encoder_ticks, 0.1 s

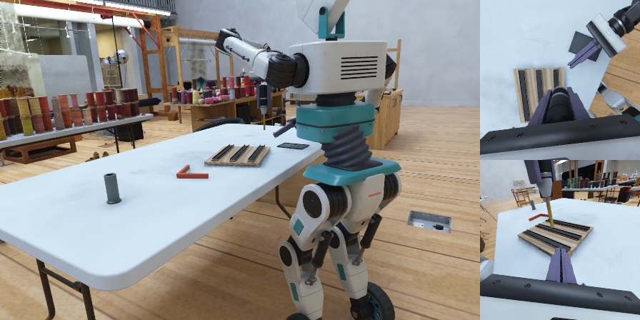R joints 42 36 -51 76 -61 62 -67, 507 -45 82, 1 92 -39, 96 -11 -25, 2. L joints 114 12 -107 79 -65 84 26, 493 34 237, 0 0 -100, -57 -82 0, 37. Torso joints 336. Base. Camera -877 878 409, 86 -44 -26, -47 -88 -5
2526,2454,1469,2911,1352,2756,1291,2,3345,2188,826,2943,1313,3000,2349,37,336,0,0,2048

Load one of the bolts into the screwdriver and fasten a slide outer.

2469,2407,1529,2865,1411,2782,1089,0,3345,2188,826,2943,1313,2999,2350,10,336,0,0,2048
